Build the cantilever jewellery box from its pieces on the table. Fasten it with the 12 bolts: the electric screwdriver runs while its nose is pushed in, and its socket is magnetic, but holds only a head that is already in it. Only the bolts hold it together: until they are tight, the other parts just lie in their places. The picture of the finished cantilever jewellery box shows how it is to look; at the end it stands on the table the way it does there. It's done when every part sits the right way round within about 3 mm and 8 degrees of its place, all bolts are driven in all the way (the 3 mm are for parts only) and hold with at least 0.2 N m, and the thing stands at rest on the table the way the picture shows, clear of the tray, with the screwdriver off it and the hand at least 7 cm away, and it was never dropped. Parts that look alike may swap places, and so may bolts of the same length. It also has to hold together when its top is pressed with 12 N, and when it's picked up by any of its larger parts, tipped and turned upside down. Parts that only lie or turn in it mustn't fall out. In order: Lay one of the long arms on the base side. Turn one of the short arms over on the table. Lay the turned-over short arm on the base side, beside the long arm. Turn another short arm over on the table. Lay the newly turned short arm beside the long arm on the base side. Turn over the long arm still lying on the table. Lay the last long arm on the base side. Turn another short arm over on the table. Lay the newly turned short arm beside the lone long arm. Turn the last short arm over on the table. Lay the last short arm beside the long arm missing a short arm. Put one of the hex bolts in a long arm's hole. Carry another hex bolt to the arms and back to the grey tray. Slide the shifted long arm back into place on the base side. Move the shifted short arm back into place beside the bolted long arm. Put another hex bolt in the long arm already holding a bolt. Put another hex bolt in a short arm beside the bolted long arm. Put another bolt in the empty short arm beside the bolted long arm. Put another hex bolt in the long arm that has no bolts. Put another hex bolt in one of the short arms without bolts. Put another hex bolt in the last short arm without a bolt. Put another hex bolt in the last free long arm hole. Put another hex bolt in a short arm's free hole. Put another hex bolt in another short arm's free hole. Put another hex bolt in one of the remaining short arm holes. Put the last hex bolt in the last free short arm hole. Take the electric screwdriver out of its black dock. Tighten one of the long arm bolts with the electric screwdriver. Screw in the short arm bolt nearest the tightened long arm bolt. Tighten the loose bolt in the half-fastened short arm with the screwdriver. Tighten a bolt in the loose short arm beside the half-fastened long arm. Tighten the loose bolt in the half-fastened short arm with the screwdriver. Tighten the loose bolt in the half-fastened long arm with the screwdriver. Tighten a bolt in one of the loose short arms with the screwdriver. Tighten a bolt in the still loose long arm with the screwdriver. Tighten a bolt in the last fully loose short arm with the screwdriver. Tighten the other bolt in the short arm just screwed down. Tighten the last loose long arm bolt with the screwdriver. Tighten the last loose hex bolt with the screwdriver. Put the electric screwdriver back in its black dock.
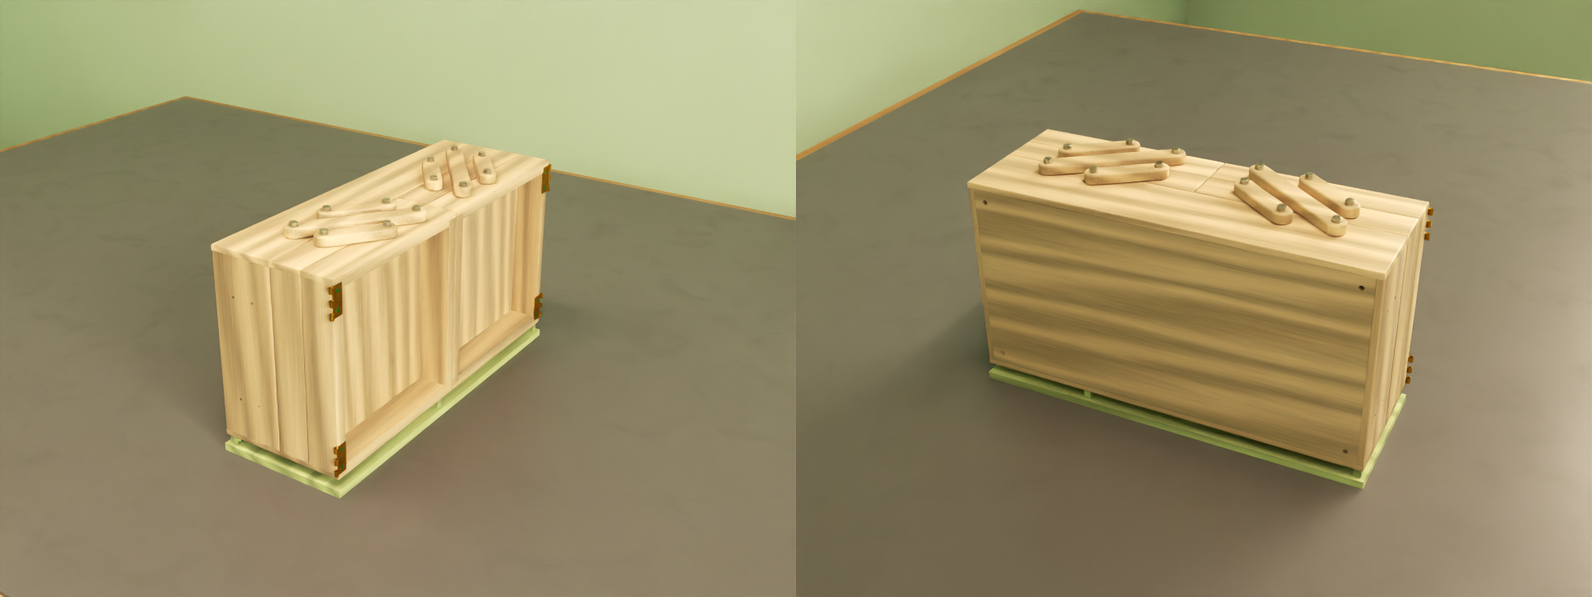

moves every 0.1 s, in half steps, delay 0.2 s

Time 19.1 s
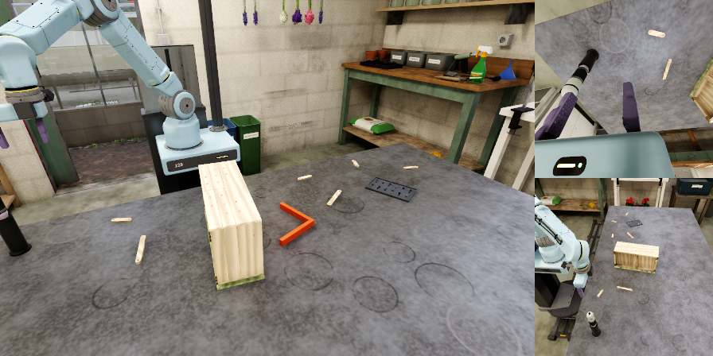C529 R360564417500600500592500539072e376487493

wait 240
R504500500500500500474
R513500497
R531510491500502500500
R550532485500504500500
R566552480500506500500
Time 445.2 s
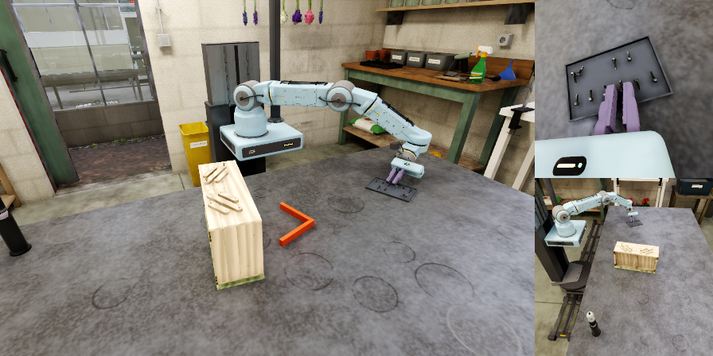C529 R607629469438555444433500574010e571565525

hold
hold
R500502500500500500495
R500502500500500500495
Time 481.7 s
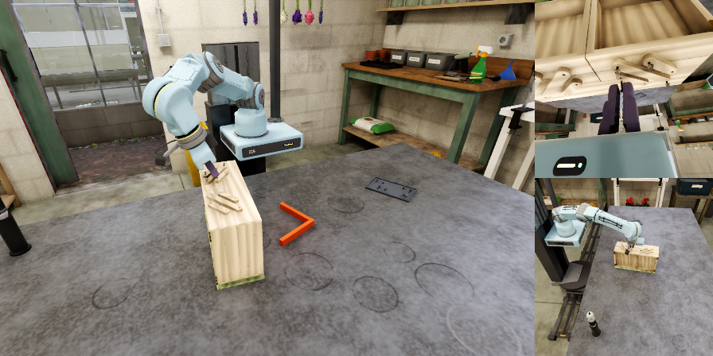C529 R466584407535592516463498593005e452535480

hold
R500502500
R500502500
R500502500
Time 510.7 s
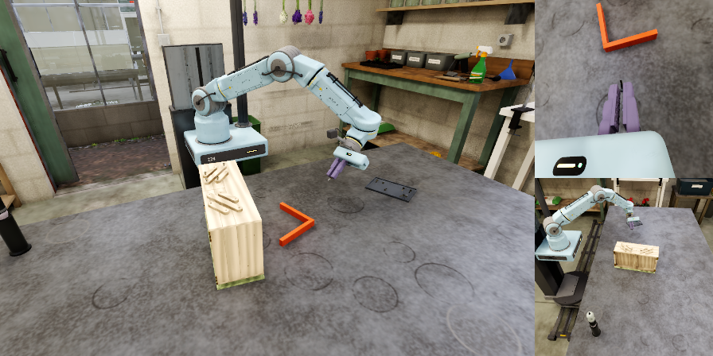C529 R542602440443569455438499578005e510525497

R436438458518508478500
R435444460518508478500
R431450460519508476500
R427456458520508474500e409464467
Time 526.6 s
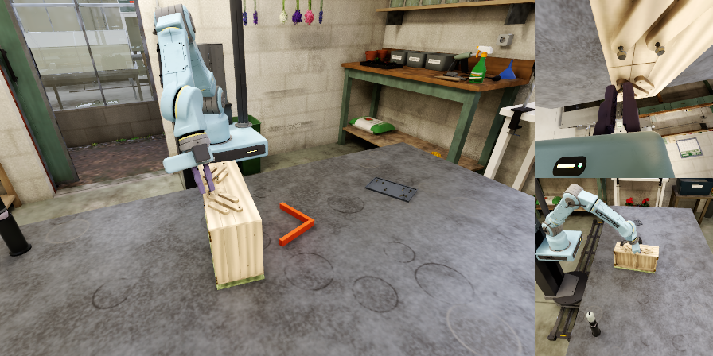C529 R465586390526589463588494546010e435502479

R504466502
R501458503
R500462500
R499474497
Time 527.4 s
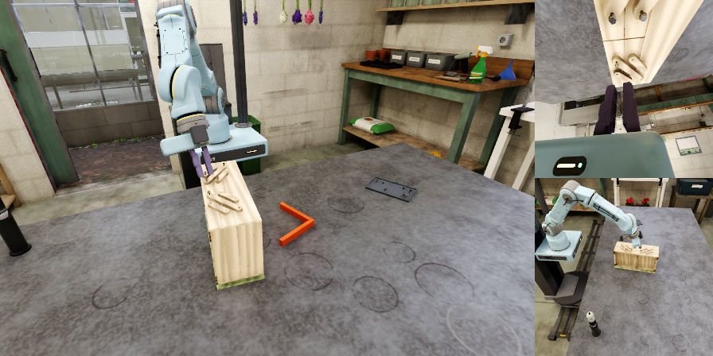C529 R466576390526589463588494547010e436499483

hold
hold
B500502500
B500512500
B500526500
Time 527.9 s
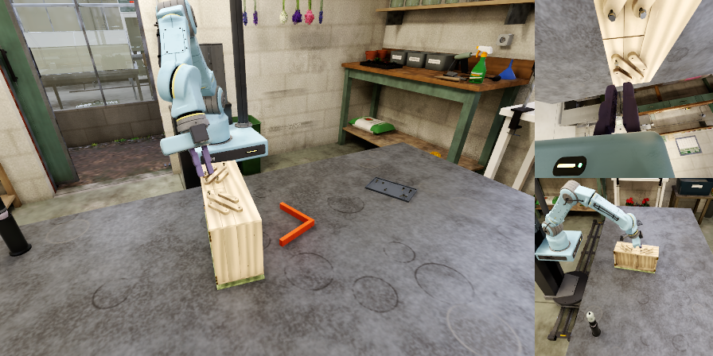C529 R466576390526589463588494547010e437499483

B501536500
B501535500
B500522500
hold
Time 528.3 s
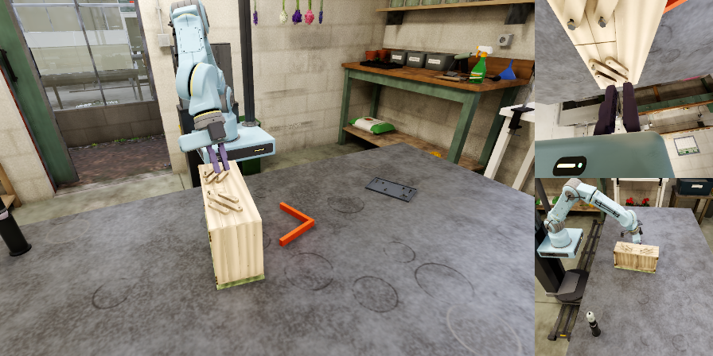C529 R479576395526589463588494547010e449499487

hold
hold
hold
hold
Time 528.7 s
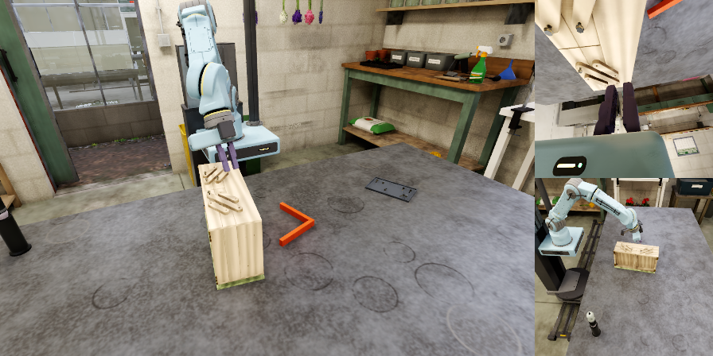C529 R479576396526589463588494547010e450499488

hold
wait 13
R507502504502502501500
R520504513507506504500
R541508525512510506500
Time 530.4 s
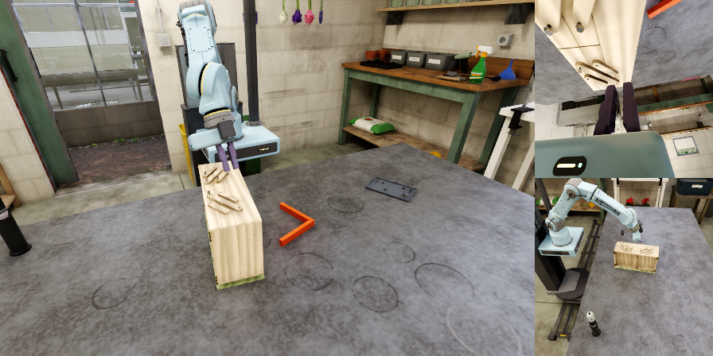C529 R480576396525590463589494546010e451499488

R560510536520514510500
R574512545523518512500
R581512548528522512500
R583512554530522511500
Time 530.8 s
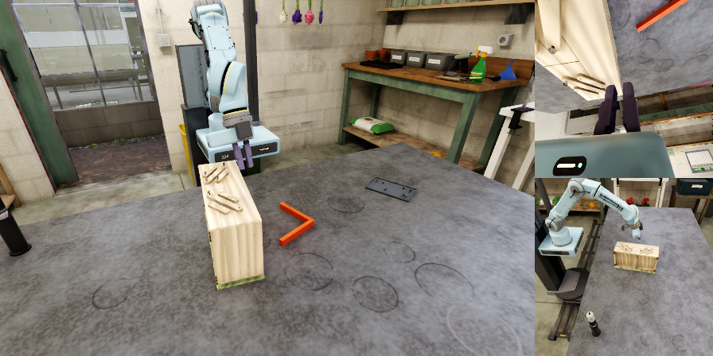C529 R492578403516595474593494536010e463498489

R583510554530522511500
R587510554529522508500
R590510553530522507500
R591514551531522505500
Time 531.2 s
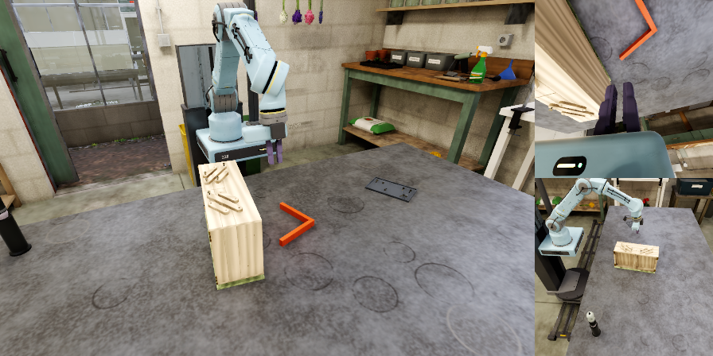C529 R510580415506600493598495518010e478502490

R592512552531522505500
R586510551530522502500
R579506547529520501500
R568502542525518499500
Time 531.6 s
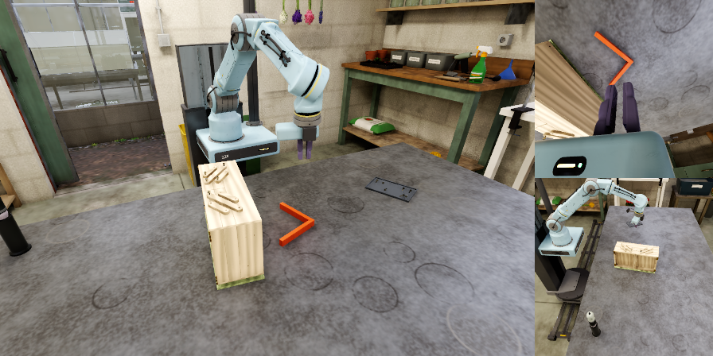C529 R530582427504599516600496500010e491510488

R562502536521516498500
R564508537521516498500
R573516542526518498500
R582528546529520497500
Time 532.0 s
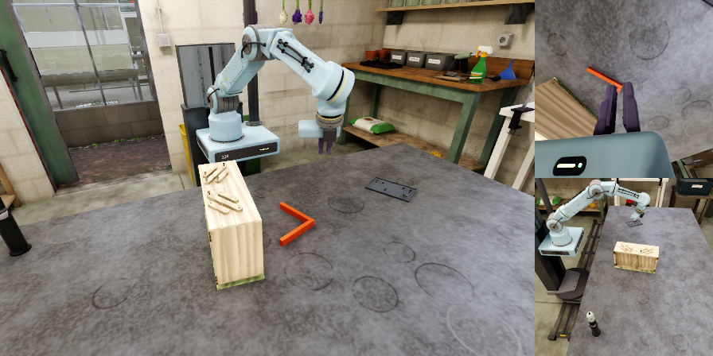C529 R544583435507595532599497486010e498517486

R584536547528520494500
R582542546527520491500
R580546546527520491500
R577552542524520492500
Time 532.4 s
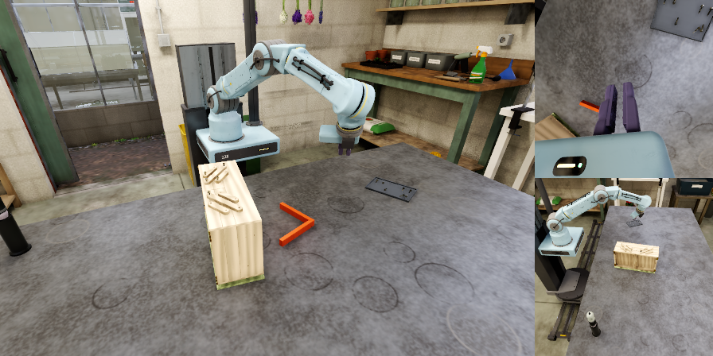C529 R564592447518584550595498470010e505528484

R575558543524520492500
R573560542523520490500
R570562538522520489500
R570564538520518488500
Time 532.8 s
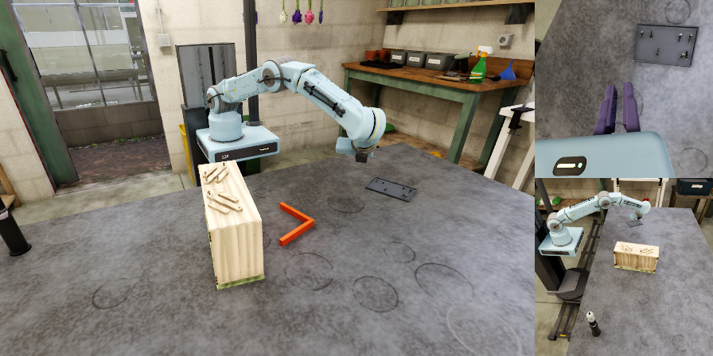C529 R578602455529574560590499457010e512540482

R568564539519518489500
R565566536519518489500
R559562530515516488500
R547552522512512490500
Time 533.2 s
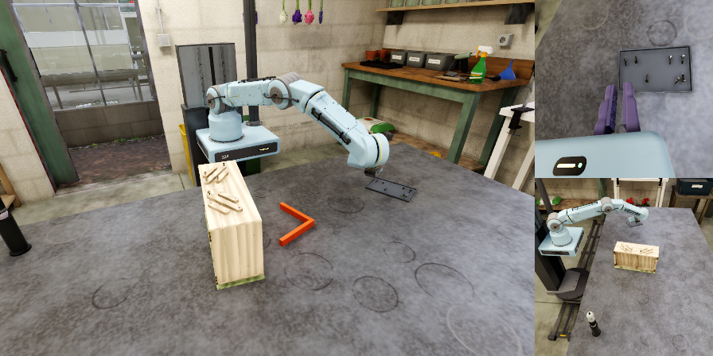C529 R594618464544560566583500444010e517553482

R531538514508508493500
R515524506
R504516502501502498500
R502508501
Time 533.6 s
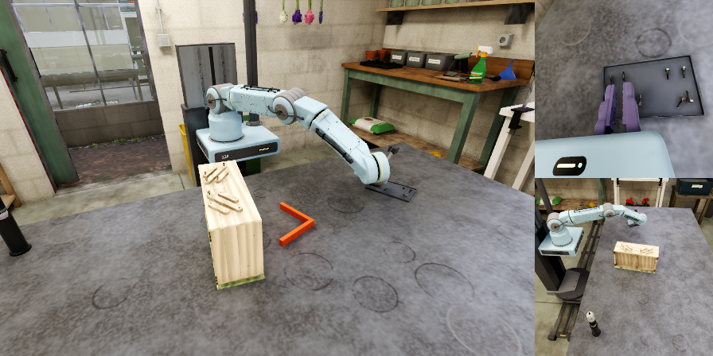C529 R600625467550555567580500440010e520563483

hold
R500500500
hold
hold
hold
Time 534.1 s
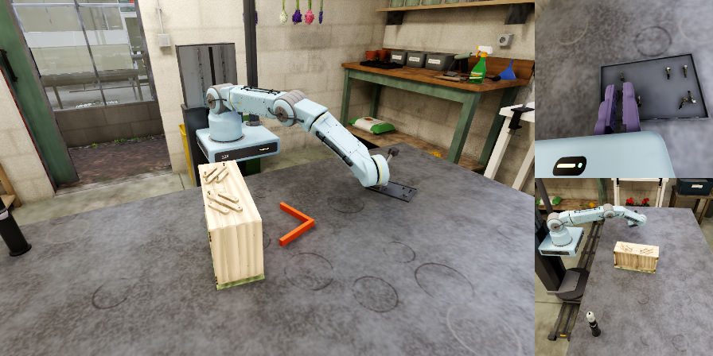C529 R600626467550555567580500440010e520564483

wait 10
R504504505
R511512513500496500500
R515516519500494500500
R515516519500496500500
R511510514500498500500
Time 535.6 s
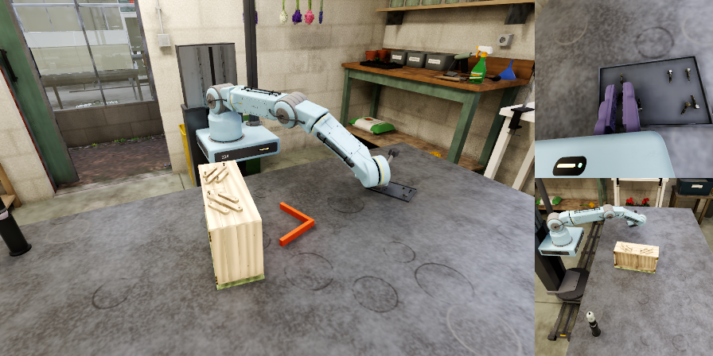C529 R602628469548555568582500442010e522567484

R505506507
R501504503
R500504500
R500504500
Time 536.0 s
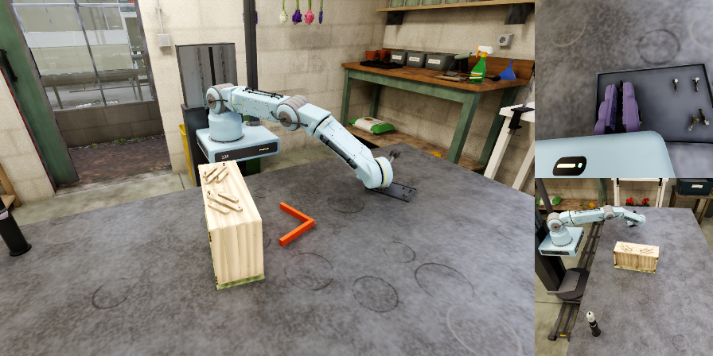C529 R604630471548555569582500443010e523569485

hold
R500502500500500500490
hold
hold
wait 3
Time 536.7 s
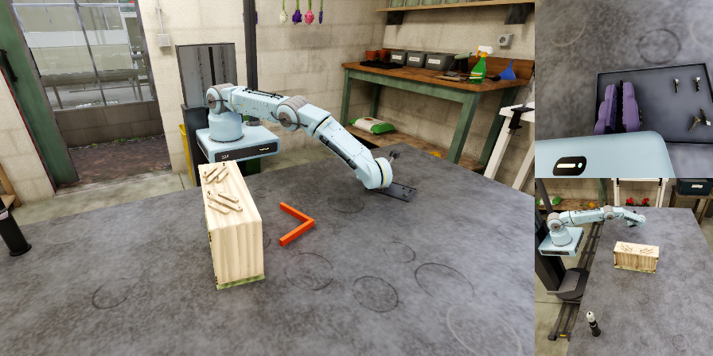C529 R604630471548555569582500443007e523569485

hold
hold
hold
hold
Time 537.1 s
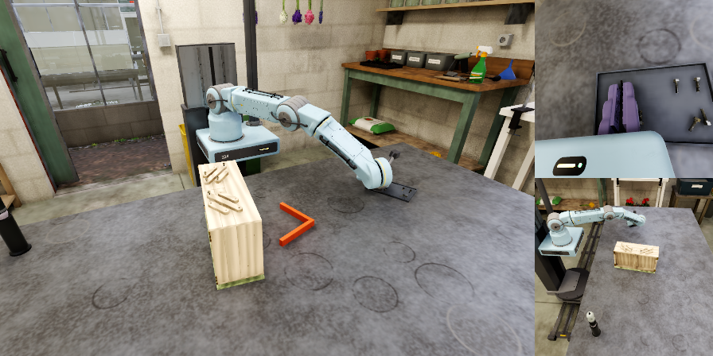C529 R604630471548555569582500443005e523569485

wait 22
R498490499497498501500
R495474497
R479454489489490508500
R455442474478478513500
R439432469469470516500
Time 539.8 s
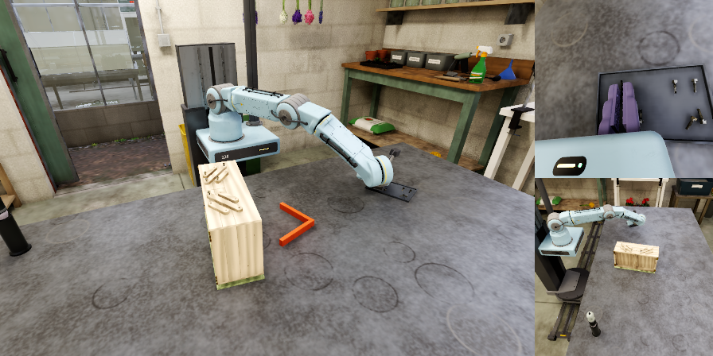C529 R602626471546557568583500444006e522563485

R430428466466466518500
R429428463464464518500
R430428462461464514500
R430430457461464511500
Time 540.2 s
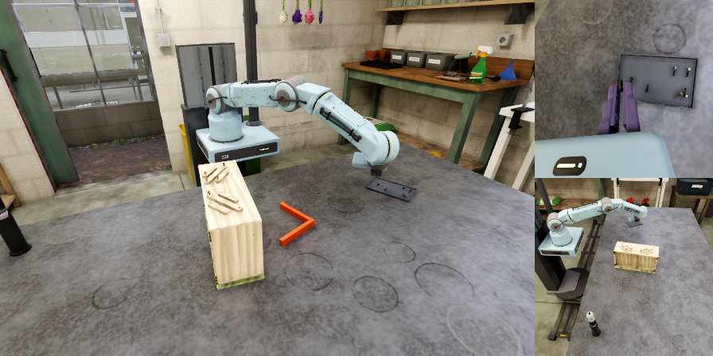C529 R587610463521578559594499467005e520547487

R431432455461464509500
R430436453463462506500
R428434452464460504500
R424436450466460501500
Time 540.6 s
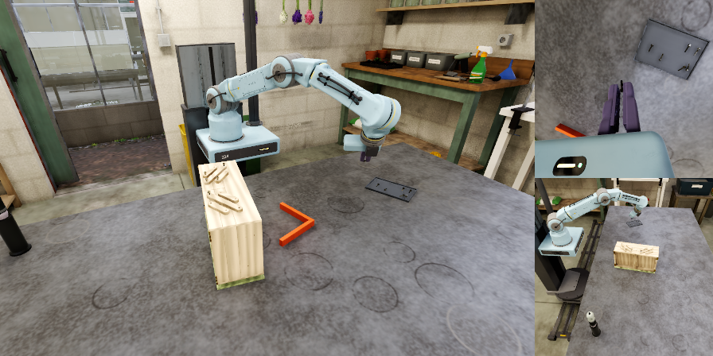C529 R574597454505591540599499490005e516529492

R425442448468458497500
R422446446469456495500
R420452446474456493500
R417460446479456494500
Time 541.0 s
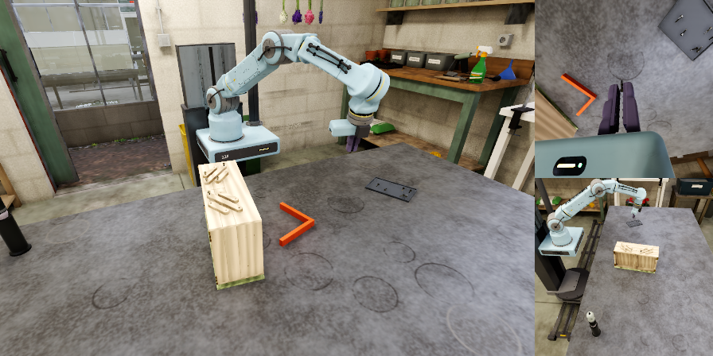C529 R558584443497599517598499521005e507513496

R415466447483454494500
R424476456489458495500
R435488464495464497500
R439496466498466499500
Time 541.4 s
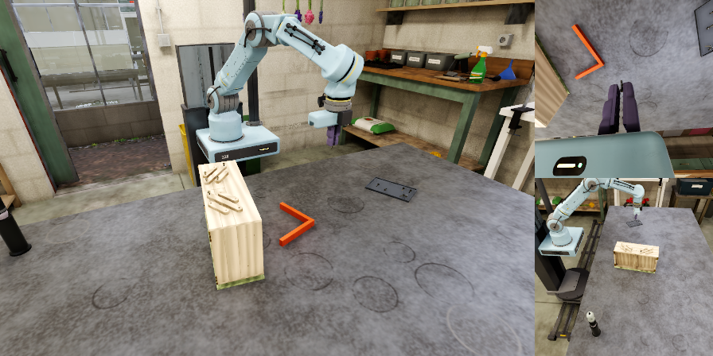C529 R540576432500600501585500553005e494504495

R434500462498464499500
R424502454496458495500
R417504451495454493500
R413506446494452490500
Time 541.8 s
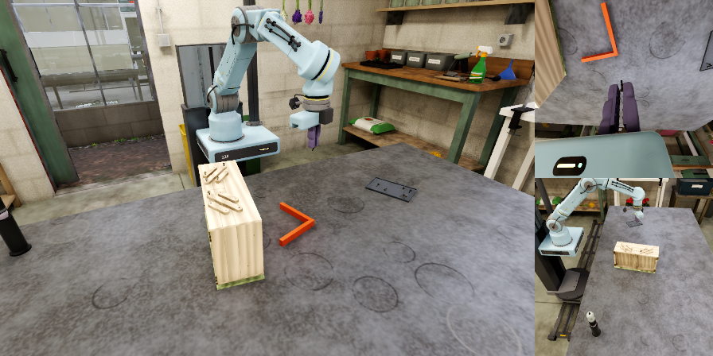C529 R526575424501600499567500574005e484502491

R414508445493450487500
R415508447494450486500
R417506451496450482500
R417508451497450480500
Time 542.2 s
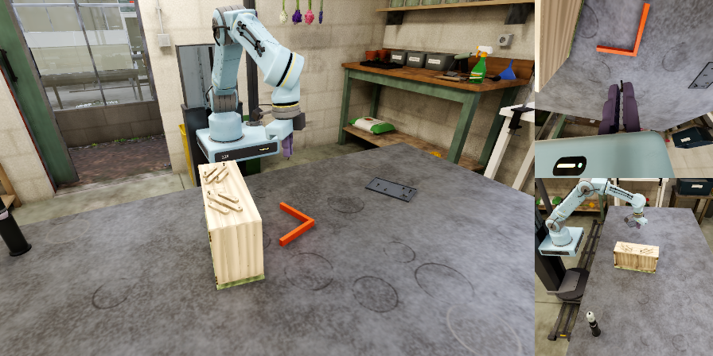C529 R508576412510599496536500593005e469504485

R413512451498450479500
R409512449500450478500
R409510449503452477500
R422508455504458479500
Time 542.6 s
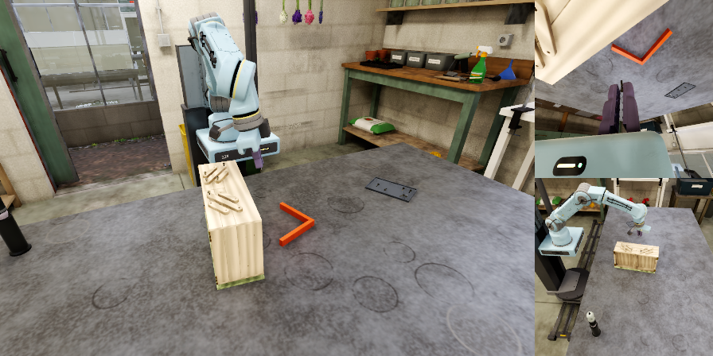C529 R487578400527596503494499600005e452513476

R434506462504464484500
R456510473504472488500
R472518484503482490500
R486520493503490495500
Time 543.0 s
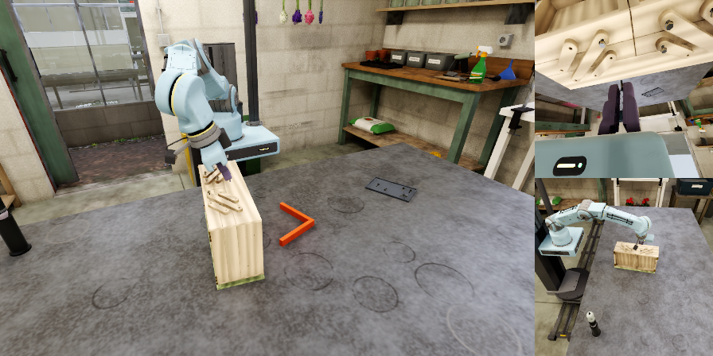C529 R473580392536592513470499595005e445531466

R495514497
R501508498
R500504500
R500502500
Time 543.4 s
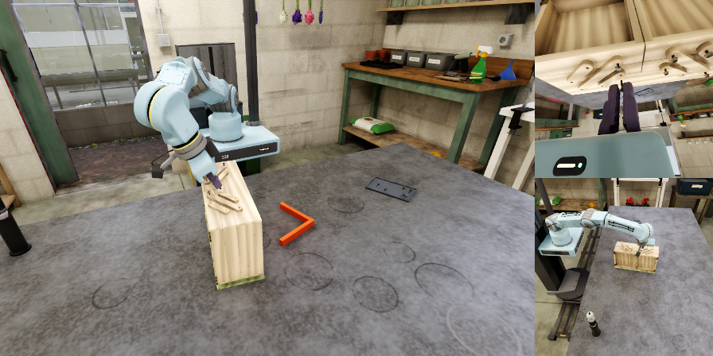C529 R470583391539591516463499593005e445536464

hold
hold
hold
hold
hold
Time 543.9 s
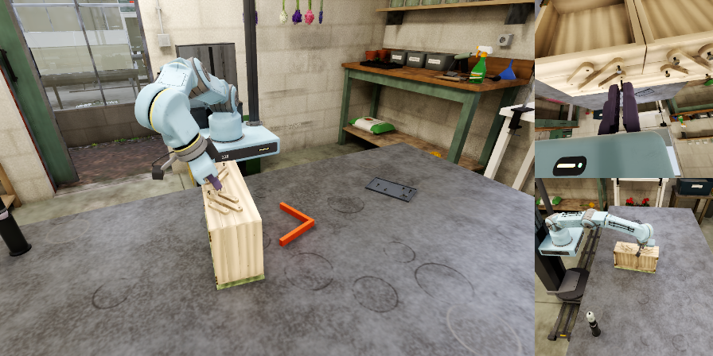C529 R470583391538591516463499593005e445536464

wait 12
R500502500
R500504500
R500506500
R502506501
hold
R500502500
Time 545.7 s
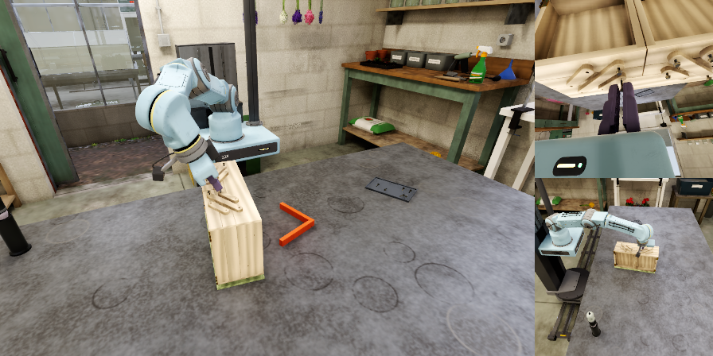C529 R470585391538591516463499593005e444536464

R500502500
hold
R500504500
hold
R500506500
